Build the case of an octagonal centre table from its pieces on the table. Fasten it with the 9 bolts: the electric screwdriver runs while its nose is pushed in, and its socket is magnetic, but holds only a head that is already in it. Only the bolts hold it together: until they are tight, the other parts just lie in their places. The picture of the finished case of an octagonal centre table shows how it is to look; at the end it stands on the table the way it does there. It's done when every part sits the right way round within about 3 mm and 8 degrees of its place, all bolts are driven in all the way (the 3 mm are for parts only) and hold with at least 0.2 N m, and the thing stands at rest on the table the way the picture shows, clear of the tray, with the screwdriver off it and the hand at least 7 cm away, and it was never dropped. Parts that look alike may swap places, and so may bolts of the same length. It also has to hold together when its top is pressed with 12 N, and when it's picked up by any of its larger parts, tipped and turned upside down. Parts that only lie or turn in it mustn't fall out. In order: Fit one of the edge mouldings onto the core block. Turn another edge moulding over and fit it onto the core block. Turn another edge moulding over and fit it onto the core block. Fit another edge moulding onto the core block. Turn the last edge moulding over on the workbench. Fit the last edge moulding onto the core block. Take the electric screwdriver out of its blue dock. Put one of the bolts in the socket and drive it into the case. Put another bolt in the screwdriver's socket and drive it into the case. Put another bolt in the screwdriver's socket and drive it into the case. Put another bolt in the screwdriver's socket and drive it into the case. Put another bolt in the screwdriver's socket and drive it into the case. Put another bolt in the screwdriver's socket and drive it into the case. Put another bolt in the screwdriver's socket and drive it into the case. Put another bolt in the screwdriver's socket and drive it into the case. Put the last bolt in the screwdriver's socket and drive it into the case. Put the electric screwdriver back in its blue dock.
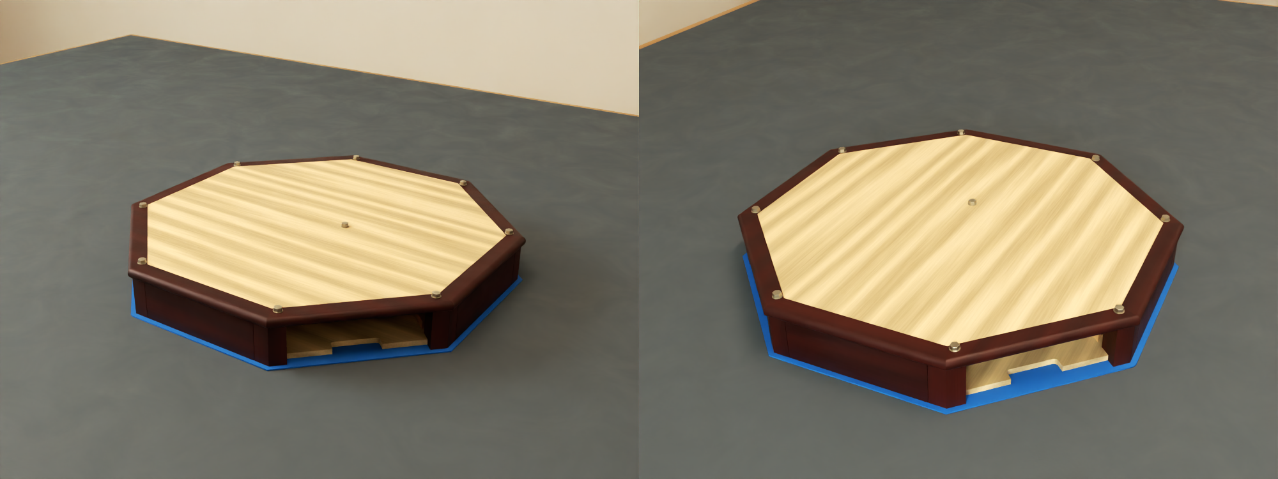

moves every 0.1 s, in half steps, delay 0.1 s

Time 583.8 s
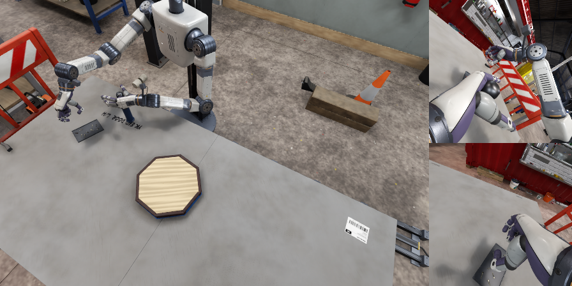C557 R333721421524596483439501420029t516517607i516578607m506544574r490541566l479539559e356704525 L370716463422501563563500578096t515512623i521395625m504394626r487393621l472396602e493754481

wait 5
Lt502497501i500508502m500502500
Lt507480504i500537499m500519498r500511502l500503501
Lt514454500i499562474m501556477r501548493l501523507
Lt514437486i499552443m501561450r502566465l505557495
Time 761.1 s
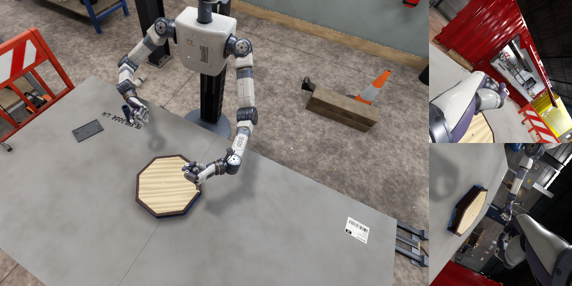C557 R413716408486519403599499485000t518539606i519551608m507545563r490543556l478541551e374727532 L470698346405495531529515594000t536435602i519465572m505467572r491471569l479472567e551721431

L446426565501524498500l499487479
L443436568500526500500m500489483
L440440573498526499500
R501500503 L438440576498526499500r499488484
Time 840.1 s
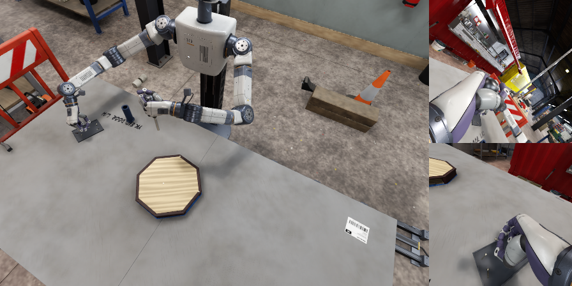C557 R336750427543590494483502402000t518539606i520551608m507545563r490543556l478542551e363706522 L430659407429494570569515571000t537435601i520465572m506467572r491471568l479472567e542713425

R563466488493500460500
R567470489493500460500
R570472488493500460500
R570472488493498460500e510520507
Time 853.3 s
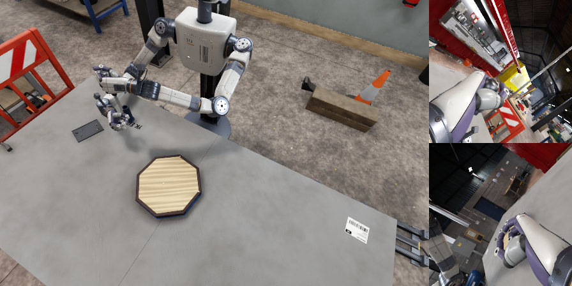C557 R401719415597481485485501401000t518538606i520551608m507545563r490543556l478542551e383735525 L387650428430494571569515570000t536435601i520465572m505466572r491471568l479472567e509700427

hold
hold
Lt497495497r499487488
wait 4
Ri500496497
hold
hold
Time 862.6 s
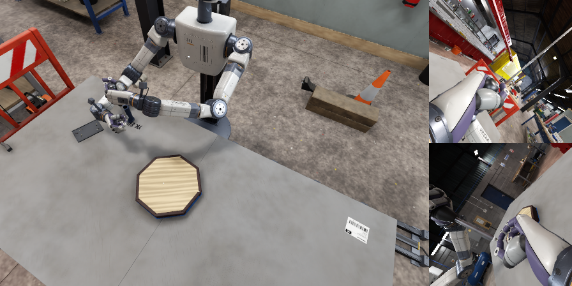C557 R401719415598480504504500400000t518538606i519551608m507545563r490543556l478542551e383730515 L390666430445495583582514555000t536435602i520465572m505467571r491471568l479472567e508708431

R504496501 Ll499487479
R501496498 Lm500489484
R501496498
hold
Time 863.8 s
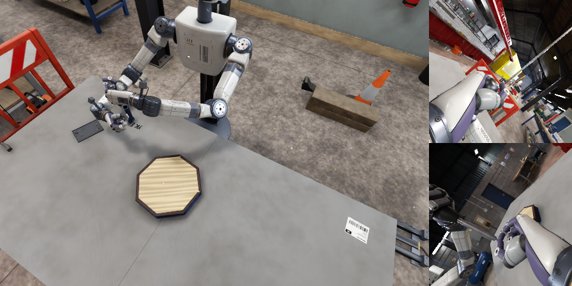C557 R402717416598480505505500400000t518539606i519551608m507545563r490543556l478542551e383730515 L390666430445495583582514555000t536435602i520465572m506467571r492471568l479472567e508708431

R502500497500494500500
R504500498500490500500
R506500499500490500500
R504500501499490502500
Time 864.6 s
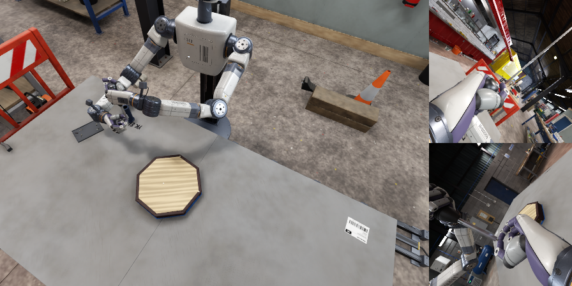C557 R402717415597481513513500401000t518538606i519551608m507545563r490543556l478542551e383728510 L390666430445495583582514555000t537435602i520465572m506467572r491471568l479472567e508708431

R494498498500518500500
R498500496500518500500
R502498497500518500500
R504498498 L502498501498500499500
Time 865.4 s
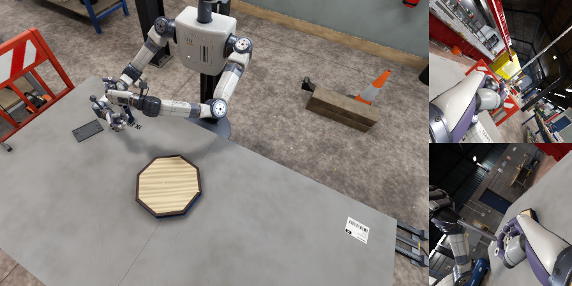C557 R402717415598481499499500400000t518538606i519551608m507545563r490543556l478542551e382731518 L390666430445496583582514555000t537435602i520465572m505467572r491471568l479472567e508708431

R500504500500492500500 Lr498487487
R500506500 L499498502500500500500
hold
hold
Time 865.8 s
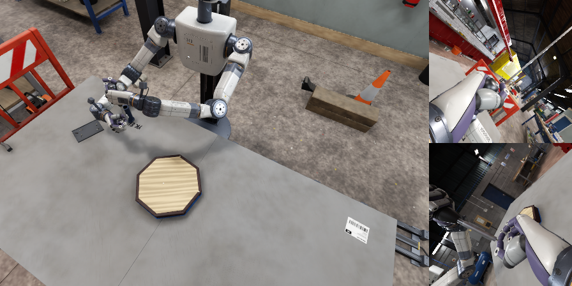C557 R402717415598481505505500400000t518538606i519551608m507545563r490543556l478542551e383729514 L390666430445495583582514555000t536435602i520465572m505467572r491471568l479472567e508708431

R502500501
hold
hold
hold
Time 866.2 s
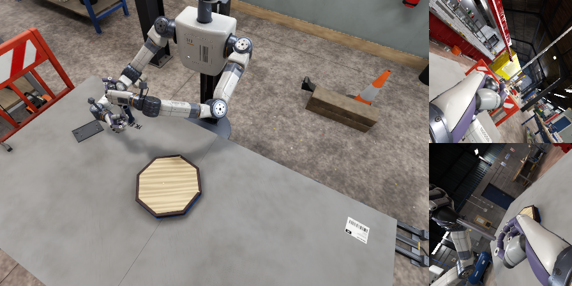C557 R402718415598481505505500400000t518538606i519551608m507545563r490543556l478542551e383729515 L390666430445495583582514555000t536435602i520465572m505467572r491471567l479472567e508708431

hold
Lr499487488
Ll498488479
hold
hold
hold
hold
Ll499487479
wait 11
Li502492482
hold
hold
hold
hold
Lt498494497
hold
Ll499487479
hold
hold
hold
hold
hold
hold
Lm500488485
R500502500t500502499i500498499 Lr498487487
Rt500499500i500501500
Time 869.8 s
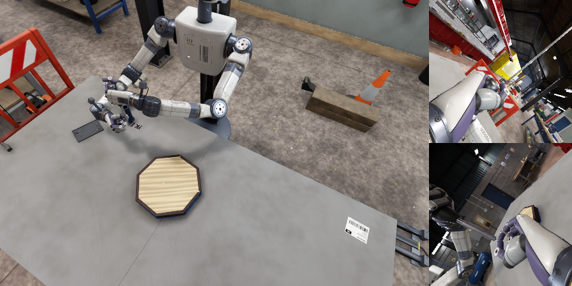C557 R402718415598481505505500400000t518538606i519551608m507545563r490543556l478542551e383729515 L390666430445495583582514555000t537435602i520465572m506466572r491471568l479472567e508708431

Rt500497500i500502500
Rt500495500i500505500
Rt500492501i499510500m500499503r500499502l500499502
Rt500495500m500499507r500499504l501497503
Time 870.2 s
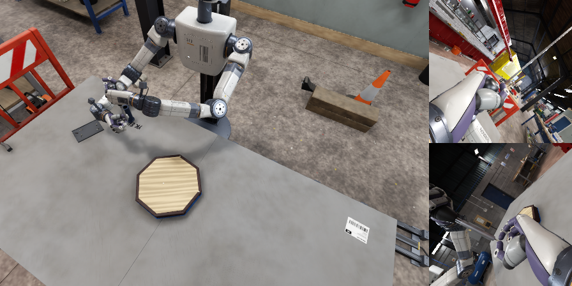C557 R402718415598481505505500400000t518534606i519555608m507545563r490543556l478542551e383729514 L390666431445495583582514555000t537435602i520465572m506466572r491471568l479472567e508708431

Rt500499500i499505500m500498507r501497505l501498505 Lm500489484
Rm500500506r500499506
R487502501m500500505r500500504l500500502
R468506501499500502500r500501503l500500502
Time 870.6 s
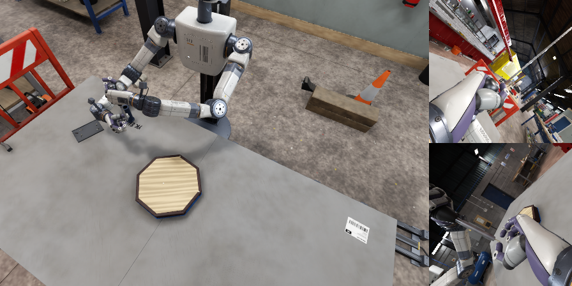C557 R402718415598481505505500400005t518532606i518562608m507543571r490540563l479539556e383729514 L390666430445495583582514555000t537435602i520465572m506466572r491471568l479472567e508708431

R448510502499500509500r500500502
R438512503500500522500r500500502l500500502
R436514506500500533500l500500502 L507490497
R442514505498500539500r500500501 L519474493
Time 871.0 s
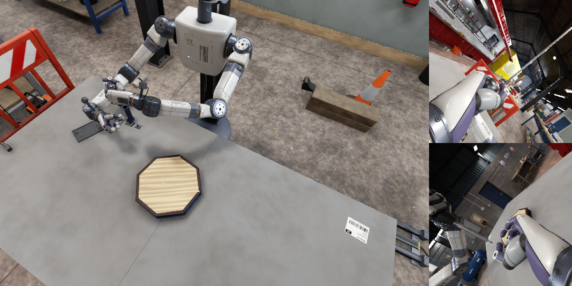C557 R392721415599490505505500400005t518532606i518562608m507543574r490541565l478539558e380725512 L390666430445495583582514555000t537435602i520465572m506466572r491471568l479472567e508708431

R449514505497500541500 L541466481t497493496
R451514506499500542500 L565468471e550490475
R452514507499502542500 L581480460r499487488
R453514505499502542500 L589490456
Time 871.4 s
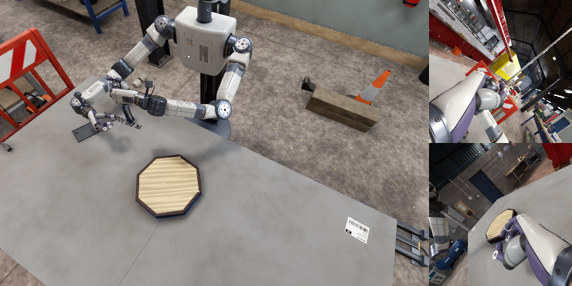C557 R381725417598518505505500400005t518532606i518562608m507543574r490541566l478539559e375717509 L399661426444495583582514556000t536435602i520465572m506466572r491471568l479472567e513707428

R453516505499504542500 L595498454e570512484
R453516505500508540500t500501500 L597498454
R455518506501512539500e474482533 L597500454
R460514507502516537500 L595498457
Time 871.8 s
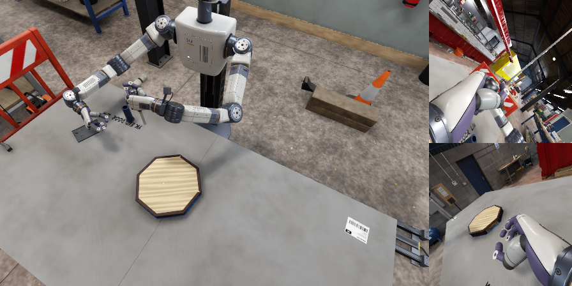C557 R371729417590544501501501400005t518532606i518562608m507543574r490541566l478539559e370711511 L418660417444495583582514556000t536435602i520465572m506466572r491471568l479472567e527709425

R462514506503522535500 L581496464r498487488e553502496
R467512507505526532500 L558498473
R468512508505528529500 L532498485t497494496
R468514508505528529500
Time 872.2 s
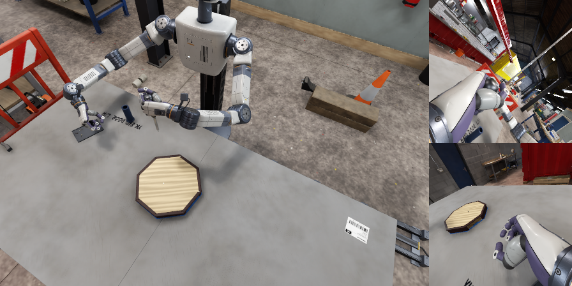C557 R364732418576564490486502401004t518533606i518562608m507543574r490541566l478539559e365709520 L432660410444495583582514556000t536435602i520465572m506466572r491471568l479472567e538710424

R468514508507528529500
R468512505507530529500i500499500
R468512505510530528500t500501499i500498499
R471514505510528528500t500504498i501496498m500500498r500500497l501500498
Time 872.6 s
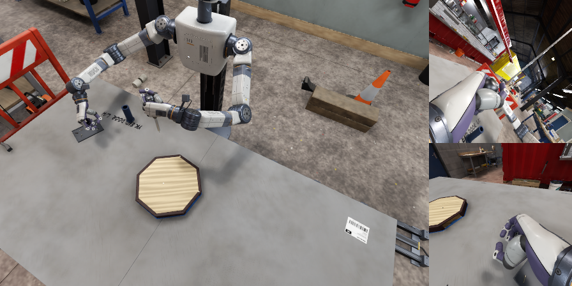C557 R356735419559578480466502406004t518533606i518561608m507543574r490541566l478539559e362706529 L433660410445495583582514555000t536434601i520465572m506466572r491471568l479472567e538710424

R471512505511528527500t499500500i500500501m500501501r500499500l501500500
R471514505514530526500i500501501r500500501l500500501
R469512504515530524500
R467512502515532524500t500499501
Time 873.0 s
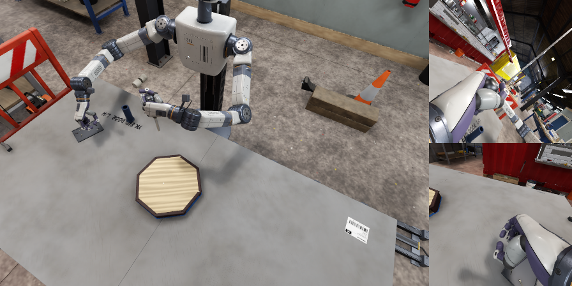C557 R350739420540589478447502415003t517534606i518561608m507544574r490540566l479539559e360703533 L433660410445495583582514555000t536434601i520465572m506466572r491471568l479472567e538710424

R465514503515532522500
R465514503514534519500
R462516504513536516500
R459520504513538513500
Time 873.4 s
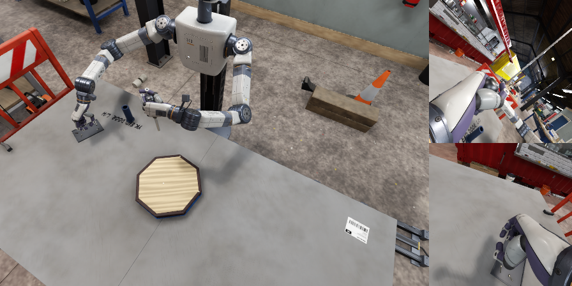C557 R342741421522595480430502429004t517533606i518561608m507544574r490541566l478539560e359702531 L433660410445495583582514555000t536434601i520465572m506466572r491471568l479472567e538710424

R458522506512538510500
R459524504511538509500 Lt498495497
R462530504507540507500
R465534503506540506500 Lr499487487
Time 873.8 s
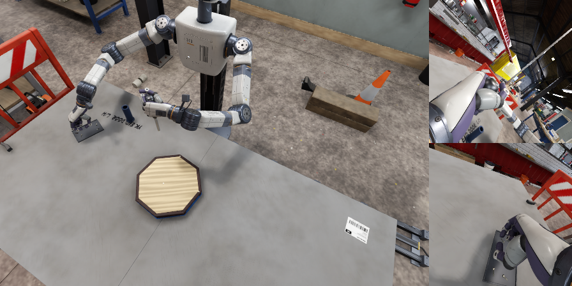C557 R334746422511598483413501450004t517533606i518561608m507544574r490541566l478539560e361703526 L433660410445495583582514555000t536435601i520465572m506466572r491471568l479472567e538710424

R466536504503540502500 Lm499489483
R466538504502542501500
R466542504502540501500
R468548505502538501500
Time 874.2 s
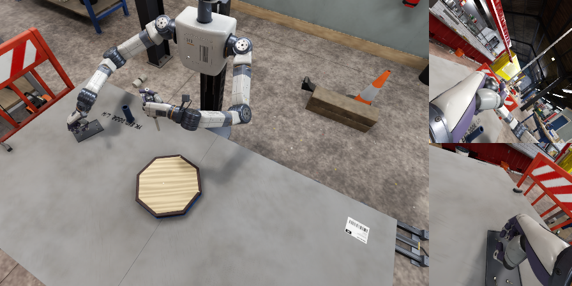C557 R326753422505598483403500476004t517533606i518561608m507544574r490541566l478539560e364706520 L433660410445495583582514555000t537435601i520465572m505467571r492471567l479472567e538710424

R476548504500530500500e517510470 Li503492483
R486546503500518500500 Lm500489484
R494532501 Lr498487488
R499516502 Li502492483
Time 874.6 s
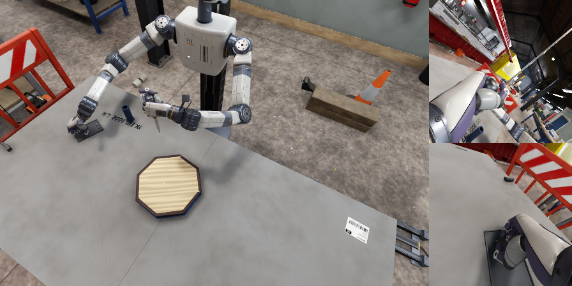C557 R322763423502599483400501494004t517533606i518561608m507544574r490541566l478539560e367709514 L433660410445495583582514555000t537435601i520465572m505466571r492471567l479472567e538710424

hold
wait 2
R500500500
hold
hold
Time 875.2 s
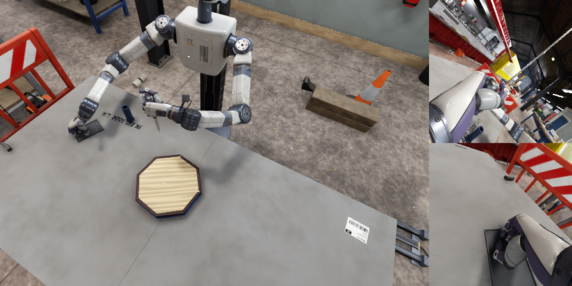C557 R322764423502599483400500494004t517533606i518561608m507544574r490541566l478539560e368710514 L433660410445495583582514555000t537435601i520465572m505466571r491471568l479472567e538710424

hold
hold
hold
hold
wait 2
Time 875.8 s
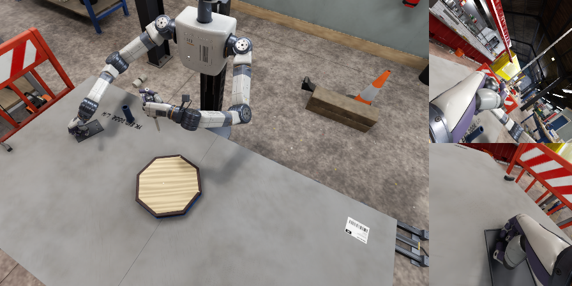C557 R322764423502599483400500493004t517533606i518561608m507544574r490541566l478539560e368710514 L433660410445495583582514555000t537435601i520465572m505466571r491471568l479472567e538710424

Ll498488479
hold
hold
hold
Lm500489484
Ll499487479
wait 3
R500502500500504500500
R500504500
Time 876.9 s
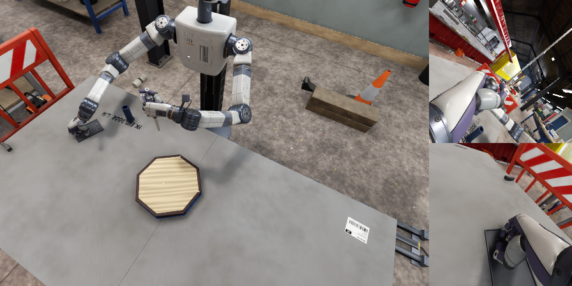C557 R322764423502599483400500494004t517533606i518561608m507544574r490541566l478539560e368710514 L433660410445495583582514555000t537435601i520465572m505466571r491471568l479472567e538710424

R500506500
R500506500 Ll499487479
Li501492483
R500506500
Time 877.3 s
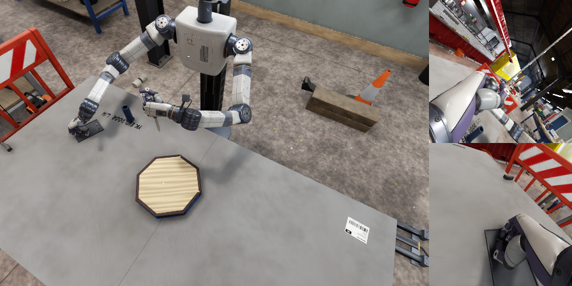C557 R322764423501599483400500495004t517534606i518561608m507544574r490541566l478539560e368710513 L433660410445495583582514555000t536435602i519465572m505466571r491471568l479472567e538710424

Rt500499501i499500500
Lt497495497
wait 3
Rt501498502 Li502492483
Rt500504501i500496500
hold
Ri500495500
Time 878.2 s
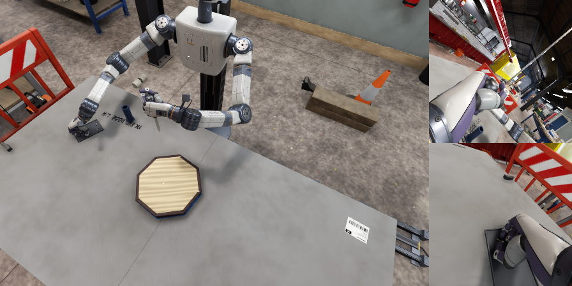C557 R322764423501599483400501495001t517535606i518559608m507544574r490541566l478539560e368710513 L433660410445495583582514555000t536435601i519465572m505466571r491471568l479472567e538710424

Ri500495500
hold
Rt500501500i500496500
Rt500502500
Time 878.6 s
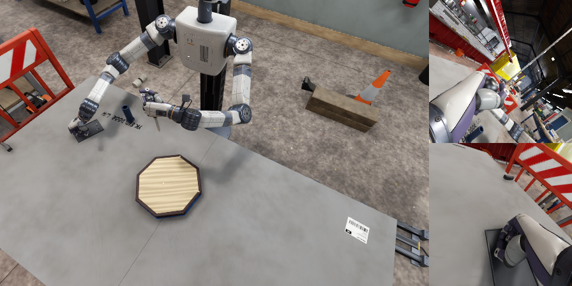C557 R322764422501599483400501495000t517538606i519553608m507544574r490541566l478539560e369710513 L433660410445495583582514555000t536435601i519465572m505466571r491471568l479472567e538710424

Rt500503501i500498500
Rt500499500i500499500
Rt501501499i501497498m500500498r500500498l500500498
R499504502m500500497r500500497l501500497 Li503492483r499487487
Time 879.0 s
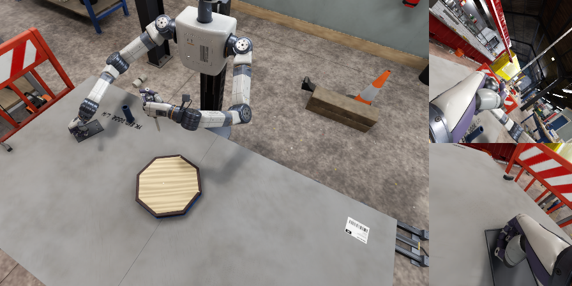C557 R322764422501599483400500495000t517539606i519552608m507544574r490541566l478539560e369710513 L433660410445495583582514555000t536435601i519465572m505466571r491471568l479472567e538710424

R500498500t500503499i500497499m500500497r500500497
R500492500i500497499m500500497r500500497l501501497
R500484500t500504498i500496498m500500497r500500497
R499482502m500500497r500500497l500500498
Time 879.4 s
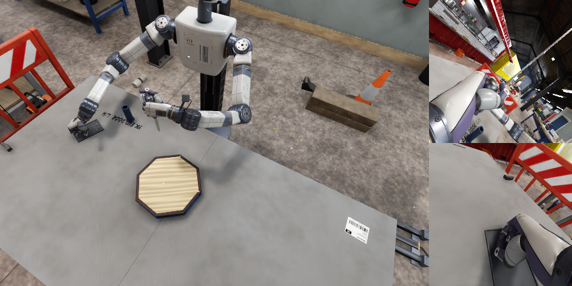C557 R322764422501599483400501495000t517539606i519551608m507544570r490541562l479540556e368710513 L433660410445495583582514555000t536435601i520465572m505466571r492471567l479472567e538710424

R499486502t501504498m500500497r500500497l500500498 Lt498494497
Rm500500497l500500498
Rm500500497r500501497l500501498
Rm500500497l500501498
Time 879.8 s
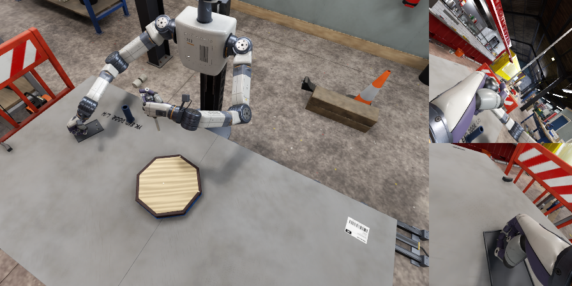C557 R322762423501599483400500495000t518539606i519551608m507544566r490540559l479540553e368709513 L433660410445495583582514555000t537435602i520465572m505466571r492471567l479472567e538710424

Rm500500497
Rm500501498r500501498l500501499 Lr498487488
Rl500501499 Li502492482
Rr499501499
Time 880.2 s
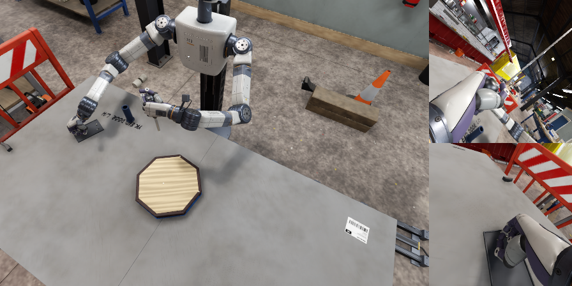C557 R322761423501599483400500495000t518539606i519551608m507545563r490542556l478542551e368709513 L433660410445495583582514555000t537435602i520465572m505466571r491471568l479472567e538710424

Rr499501499
hold
Lm500489485l498488479
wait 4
Rt500504498 Ll499487479
hold
hold
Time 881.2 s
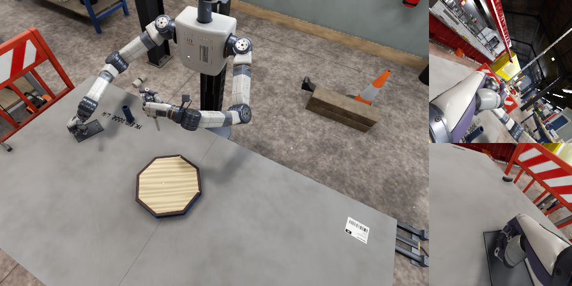C557 R322762423501599483400501495000t518539606i519551608m507545563r490543556l478542551e368709513 L433660410445495583582514555000t537435602i520465572m506466572r491471568l479472567e538710424

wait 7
Li501492483
hold
Ll499487478
Lt497494496
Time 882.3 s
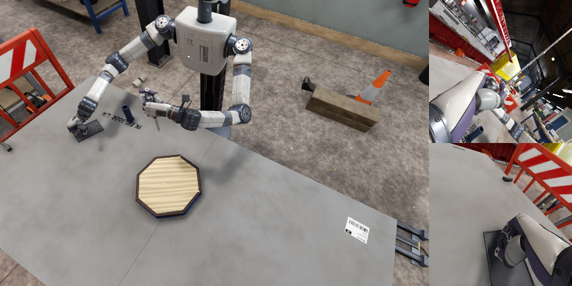C557 R322762423501599483400501495000t518539606i519551608m507545563r490543556l478542551e368709513 L433660410445495583582514555000t536435602i519465572m506466572r491471568l479472567e538710424

R503496499500496500500
R510484499500488500500 Lm500489484
R517472499500478500500
R523468498500468500500 Li502492483
R528470497500462500500
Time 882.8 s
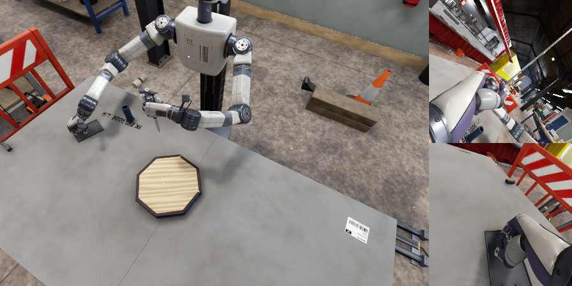C557 R324759422503599483401500488000t518539606i519551608m507545563r490543556l478542551e367708516 L433660410445495583582514555000t536434601i519465572m506466572r491471568l479472567e538710424

R532472495500460500500i501495497 Ll499487479
R533472493500460500500
R533470493498460499500
R532472495498460499500e485480523 Lt497494497
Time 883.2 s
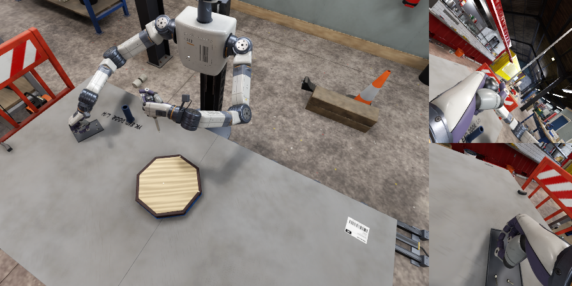C557 R330753421506599485407500462000t518539606i519551608m507545563r490543556l478542551e364706521 L433660410445495583582514555000t536434601i519465572m506466572r491471568l479472567e538710424

R534474496500460500500
R534476496500460500500
R535478494501460498500
R533478493498458499500
